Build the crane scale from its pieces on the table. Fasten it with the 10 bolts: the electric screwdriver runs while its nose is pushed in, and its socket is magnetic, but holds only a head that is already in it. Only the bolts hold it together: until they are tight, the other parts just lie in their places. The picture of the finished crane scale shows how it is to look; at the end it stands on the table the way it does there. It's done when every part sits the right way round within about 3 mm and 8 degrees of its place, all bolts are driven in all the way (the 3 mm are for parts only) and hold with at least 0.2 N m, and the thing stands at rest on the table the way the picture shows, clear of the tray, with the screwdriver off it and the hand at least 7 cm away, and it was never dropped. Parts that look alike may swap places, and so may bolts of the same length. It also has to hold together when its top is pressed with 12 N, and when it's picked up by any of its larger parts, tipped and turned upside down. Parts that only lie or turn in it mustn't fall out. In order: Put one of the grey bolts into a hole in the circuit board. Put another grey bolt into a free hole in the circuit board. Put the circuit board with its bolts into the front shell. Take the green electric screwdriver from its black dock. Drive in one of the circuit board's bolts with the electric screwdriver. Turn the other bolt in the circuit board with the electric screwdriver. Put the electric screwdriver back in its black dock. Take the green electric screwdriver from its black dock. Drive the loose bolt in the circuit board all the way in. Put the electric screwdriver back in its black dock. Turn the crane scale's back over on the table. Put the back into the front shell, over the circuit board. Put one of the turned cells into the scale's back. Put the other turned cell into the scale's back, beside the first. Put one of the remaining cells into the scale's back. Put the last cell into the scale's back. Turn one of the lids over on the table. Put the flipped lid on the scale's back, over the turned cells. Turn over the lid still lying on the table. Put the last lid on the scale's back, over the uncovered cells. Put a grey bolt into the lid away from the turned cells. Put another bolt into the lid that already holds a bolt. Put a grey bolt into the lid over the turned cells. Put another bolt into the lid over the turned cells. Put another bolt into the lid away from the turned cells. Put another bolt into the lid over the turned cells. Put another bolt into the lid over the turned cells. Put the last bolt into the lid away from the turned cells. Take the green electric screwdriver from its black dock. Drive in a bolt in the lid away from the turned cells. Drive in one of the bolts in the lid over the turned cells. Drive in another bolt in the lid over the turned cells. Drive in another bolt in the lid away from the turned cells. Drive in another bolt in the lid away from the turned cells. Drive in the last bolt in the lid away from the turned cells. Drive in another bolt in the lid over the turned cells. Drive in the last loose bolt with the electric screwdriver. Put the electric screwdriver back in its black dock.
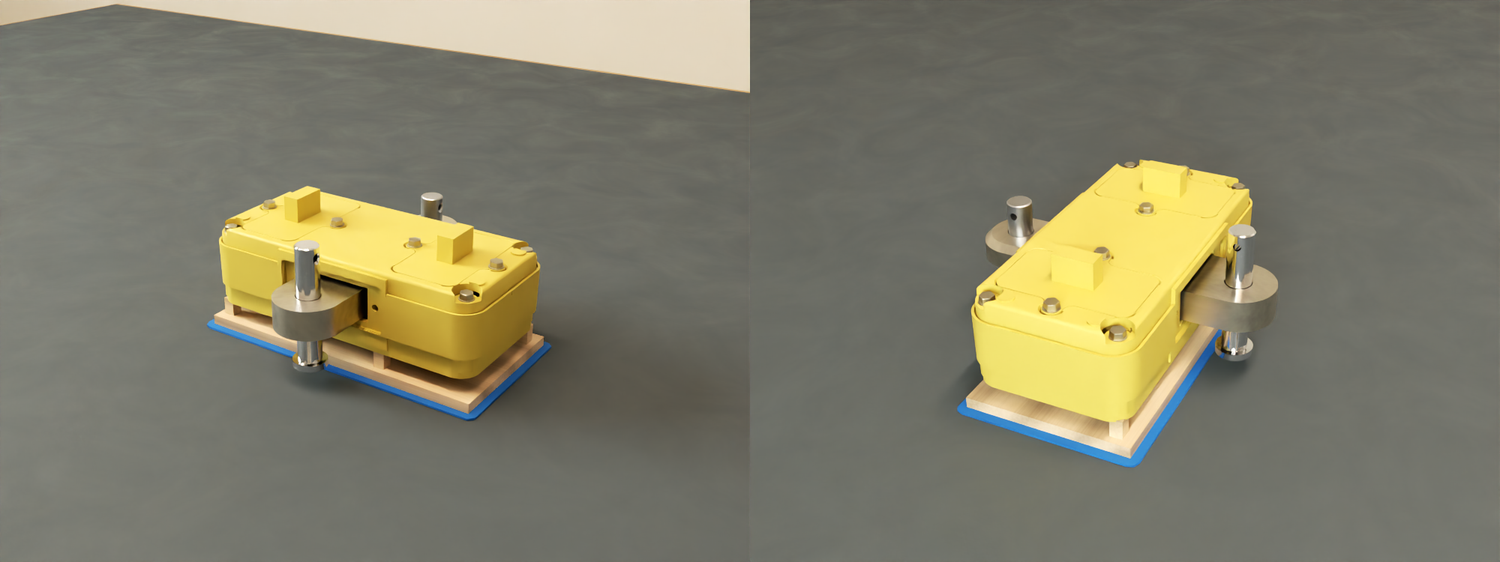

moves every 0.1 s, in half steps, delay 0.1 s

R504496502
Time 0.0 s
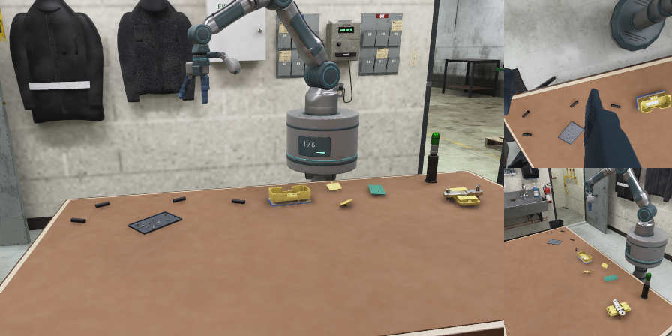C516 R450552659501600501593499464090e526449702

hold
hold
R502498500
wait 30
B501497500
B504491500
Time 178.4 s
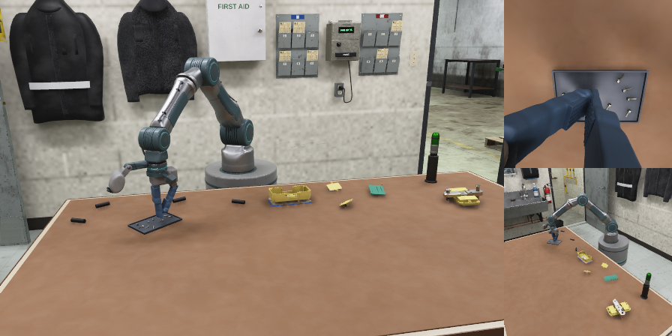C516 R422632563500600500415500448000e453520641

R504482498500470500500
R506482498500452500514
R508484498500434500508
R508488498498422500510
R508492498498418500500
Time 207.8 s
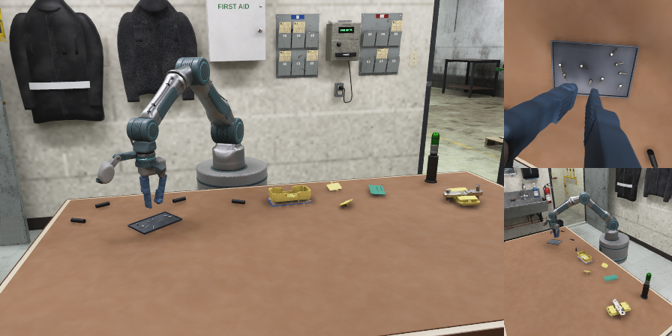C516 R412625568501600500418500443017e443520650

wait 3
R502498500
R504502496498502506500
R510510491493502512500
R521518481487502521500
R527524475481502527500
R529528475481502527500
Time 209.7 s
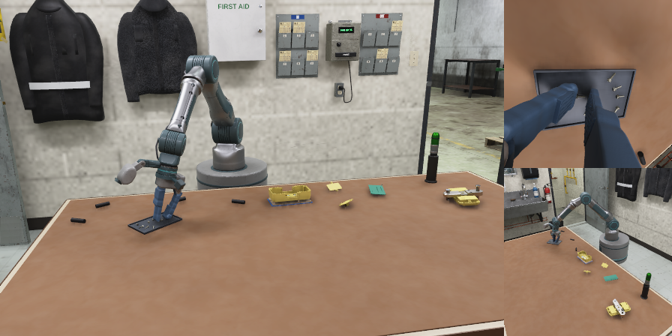C516 R419635561477596485420473447017e452519648

R498504502
R500504504
R500504504
R500504502
R500504500
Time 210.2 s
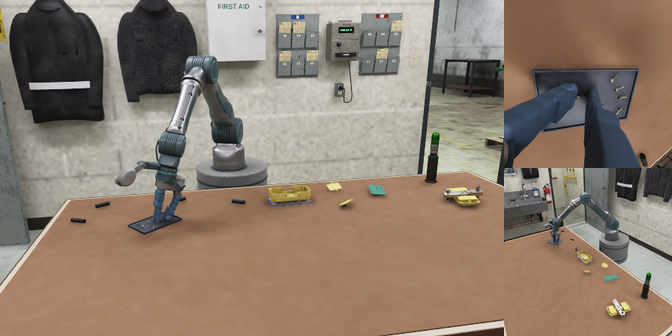C516 R419636561477596485420473447017e452519648

R500502500
R500498502
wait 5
R500498502500500500497
R500498500500500500495
hold
hold
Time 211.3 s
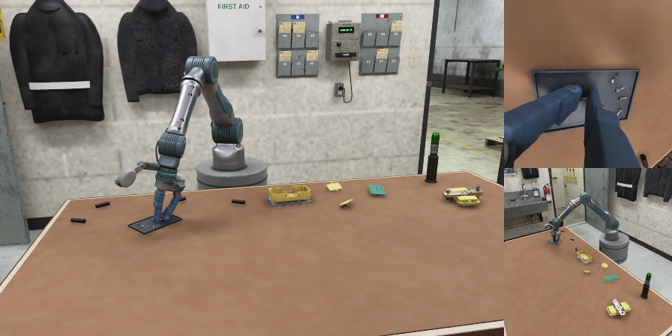C516 R419637561477596485420473447012e452520648

hold
R500498502498500504500
R500498502496500508500
R500500502493500510504
R500500502493500510500
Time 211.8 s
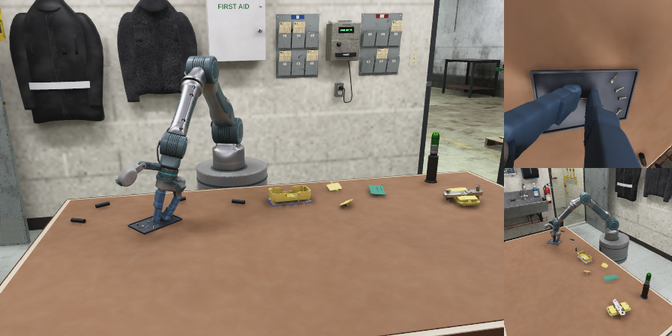C516 R419637561475595484421470447012e452519648

R500500502496500508500
hold
hold
hold
hold
R500502504500500500503
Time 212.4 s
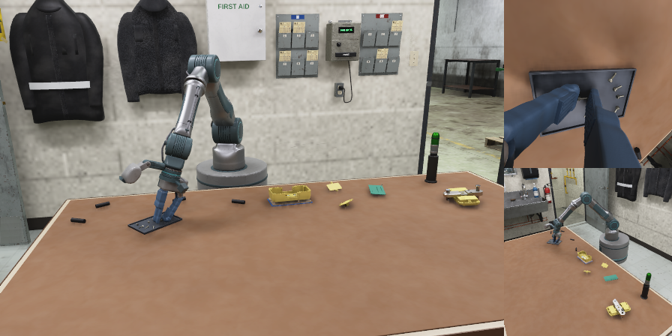C516 R418636561470593480422464448014e454518649

R500502504500500500503
R500502504500500500503
R500502504500500500503
R502504504500500500503
R502504504502500500503
R502504504502500500503
R502502504500500500503
R502502504500500500503
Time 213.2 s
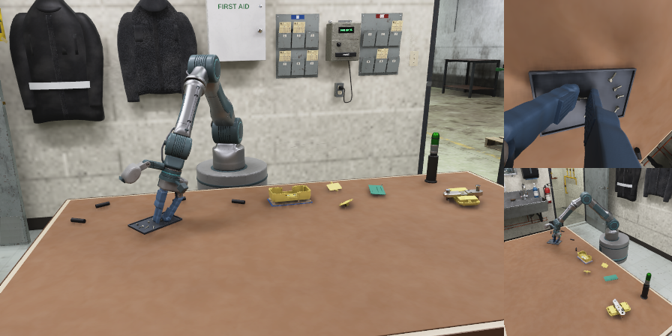C516 R418636561470593480422464448015e454518649

R500504504500500500503
R500508502502500500503
R500512502502500498503
R500516502502500498503
R500518502502500498503
R500520502500500500503
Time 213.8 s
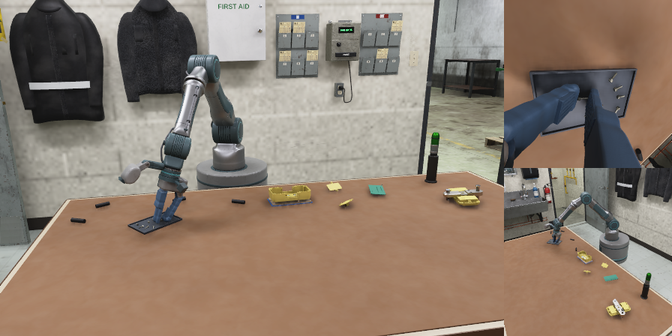C516 R419637561471594481422466448014e453519648

R500518502500500502495
hold
hold
hold
hold
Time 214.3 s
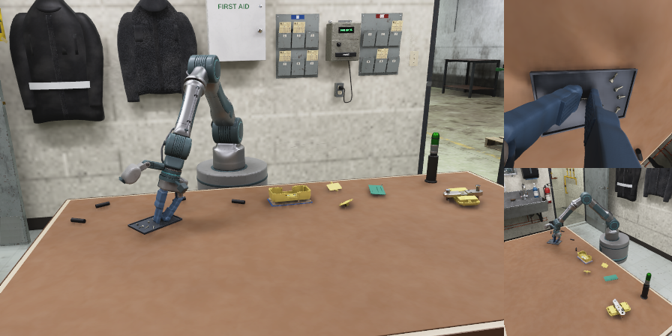C516 R419637561471594480422465448011e453519648

R500518502502500498496
R500518502502500498509
R500518502502500498490
R500518502502500500495
R500518502502500500497
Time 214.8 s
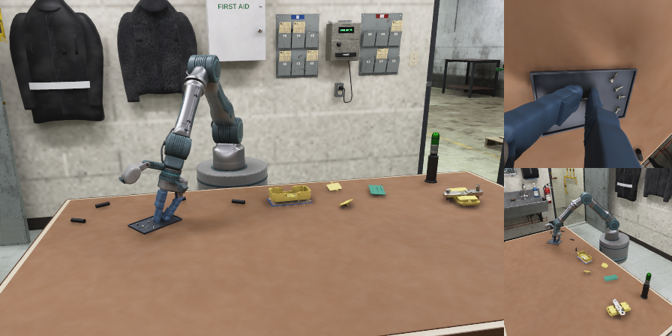C516 R419637561471594481422465448010e453519648

R500518502502500498495
R500518502502500498515
R500518502502500498495
hold
R500518502500500500496
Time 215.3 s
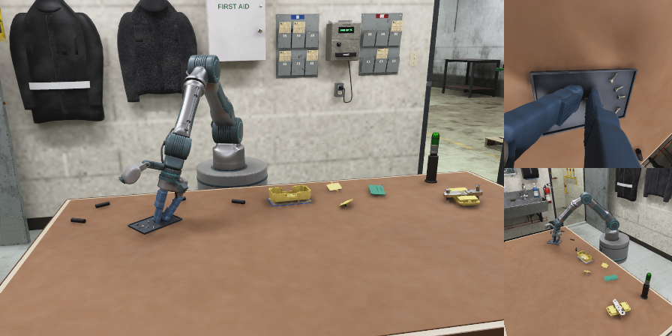C516 R419637561471594481422465448013e453519648

hold
hold
R500518504502500498500
hold
hold
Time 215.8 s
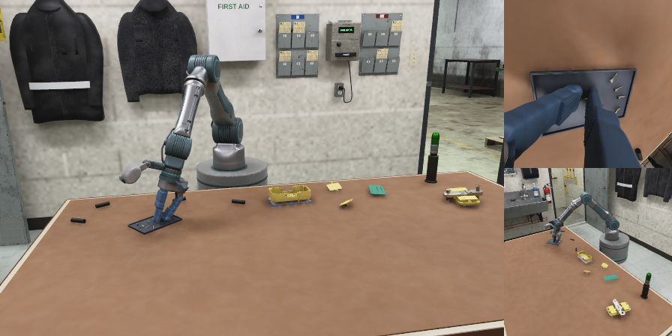C516 R419637561471594480422465448011e454519648

hold
R498518504504500496500
R498518504511500487500
R498516504515500479500
R498514502517500475500
R498512502519500475500
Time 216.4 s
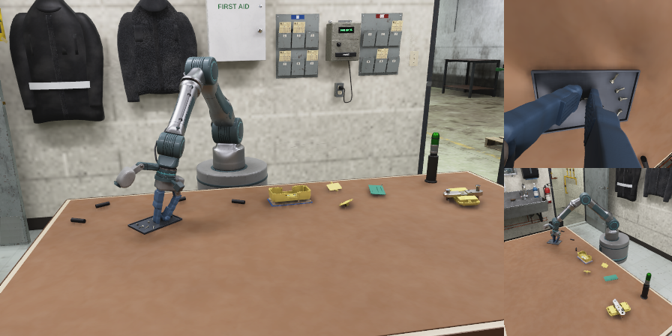C516 R419637561481597487419477446011e451520647

R498514502519500475500
R498514502517502475500
R500514502517502475500
R500514502517500475500
R498514502517500475500
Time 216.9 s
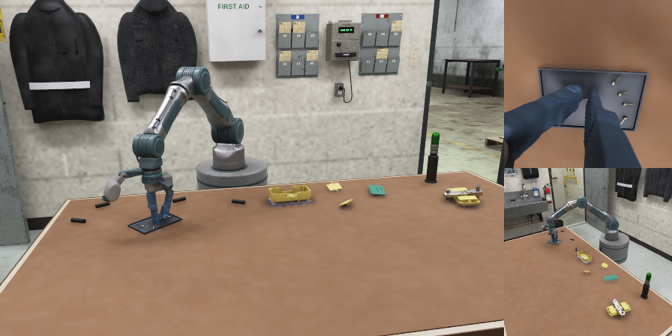C516 R419637561505600503417506445010e444529642

R498514502515500479495
R498514502509500488495
R498514502502500498495
hold
hold
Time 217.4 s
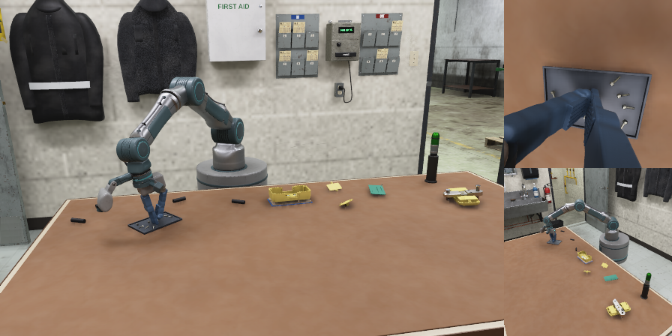C516 R419637561517598511419521445000e438538637

hold
hold
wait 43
R500512502502500498500
R502508502506500492500
R502504502507500490500
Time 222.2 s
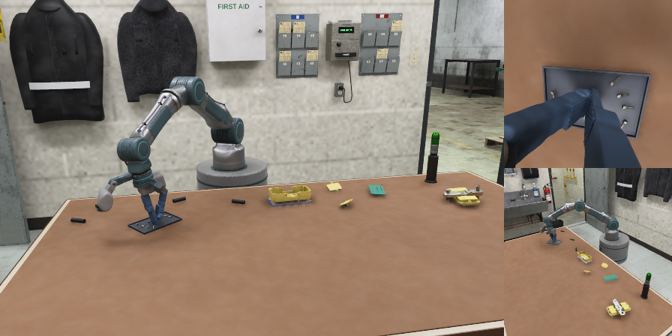C516 R419637561517598512419521445000e438538637

R502504502504500494500
hold
hold
hold
R500498502
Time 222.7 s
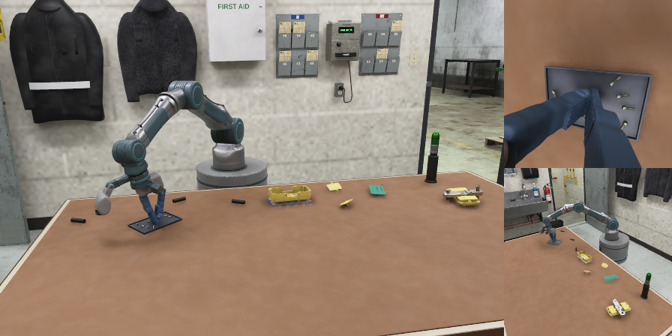C516 R419636561521597515420526446000e437541635

hold
hold
hold
hold
R502500502
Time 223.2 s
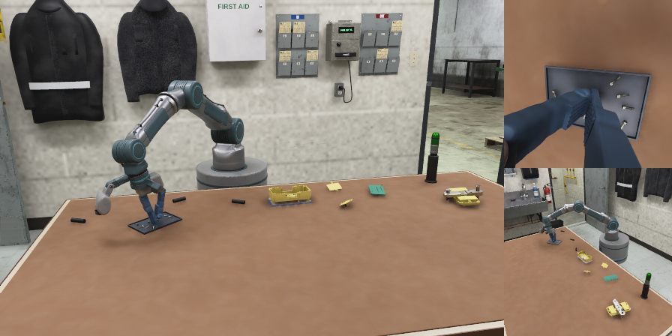C516 R418636561521597515420526446000e437541635

R504504502
R506506504
R506506504500500498500
hold
hold
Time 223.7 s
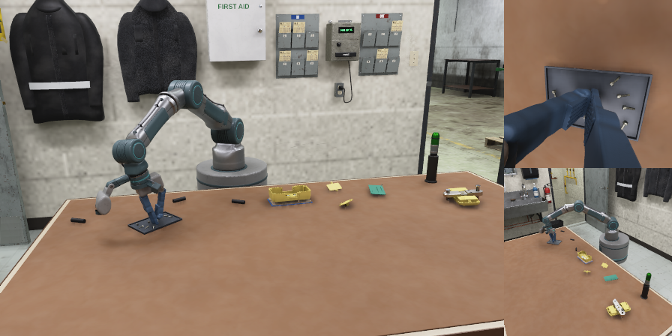C516 R419636561522597514420526446000e437540636

hold
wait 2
R502502502
R502500502
hold
R500498502
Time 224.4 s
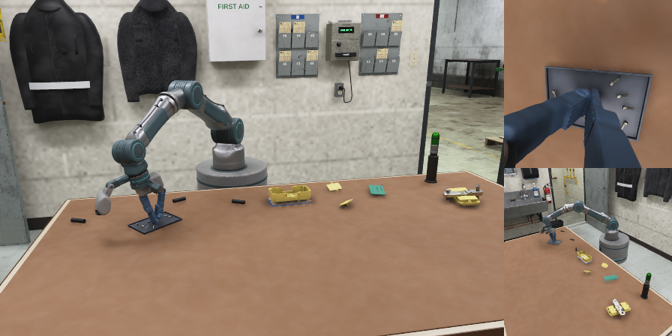C516 R419636561522596515420526446000e437541636

R500498502498500500500
R500498502498500502500
R502498502498500504500
R502496502
R500496500498500502500
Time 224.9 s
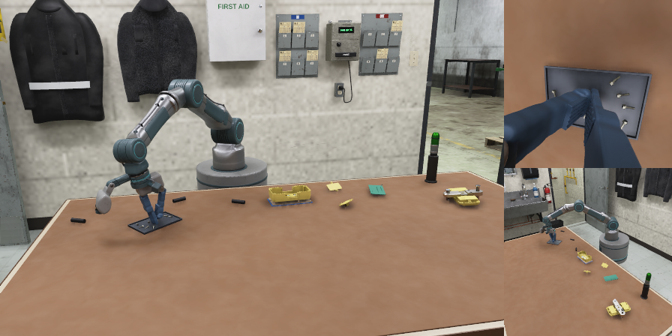C516 R419636561520597514419524446000e437539636

R498496500498500502500
R498496500
R498496500
R498494500498500502500
R498492500498500504500
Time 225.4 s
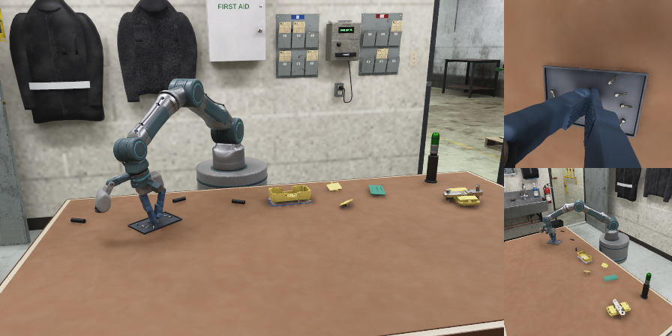C516 R418636560519597513419523446000e437539636

R500488502496500508500
R500486502491500512509
R502478500487500517500
R504478500489498513500
R508482498494492498500
